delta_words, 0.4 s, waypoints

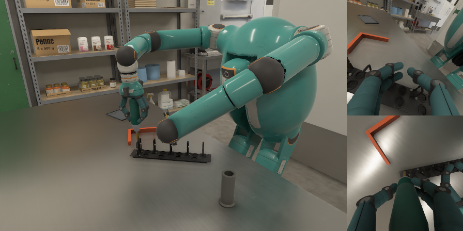R -153 353 896, 6 100 1, 95 -5 -32, 26, tips 0 -22 145, 12 20 146, -12 22 146. L -3 412 868, 8 47 88, 97 -23 4, 8, tips 0 13 146, 12 -12 147, -12 -12 146. Base. Camera 1259, -1 36 93, 100 2 0

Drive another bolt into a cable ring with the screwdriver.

R left 1 down 5 tipaway 0 close 15t500527487i500481493m500477491 L left 1 down 4 near 1 tipaway 0 open 1t500500500i500500500m500500500 B500500500
